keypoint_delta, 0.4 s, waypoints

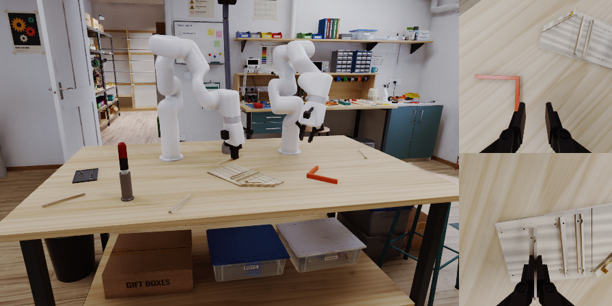R 24 393 1265, 8 99 7, 57 1 -82, 3. L 346 312 1269, -26 94 -21, -84 -12 53, 30. Camera 1245, 0 30 96, 100 0 0

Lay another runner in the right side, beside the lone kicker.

R502531522483502477482501488 L571510508504500481517510533
